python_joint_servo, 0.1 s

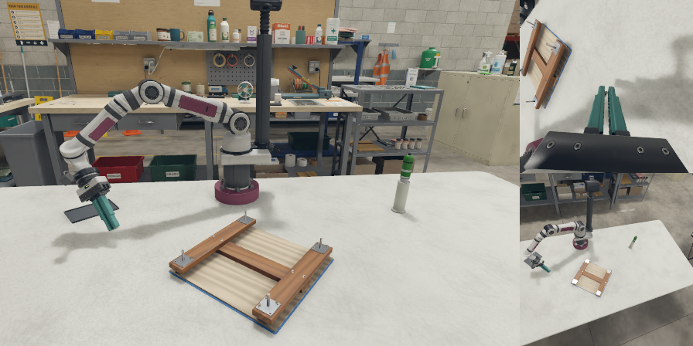R joints 71 62 69 -117 -87 -49, 277 -369 815, 46 46 -76, -12 -81 -57, 6. Camera 1093 -66 1278, -92 13 -36, 13 99 2
arm.servo_j([1.237, 1.088, 1.209, -2.050, -1.520, -0.854])
arm.gripper.move(0.006)

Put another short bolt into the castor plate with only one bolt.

arm.servo_j([1.211, 1.101, 1.236, -1.952, -1.562, -1.000])
arm.gripper.move(0.000)
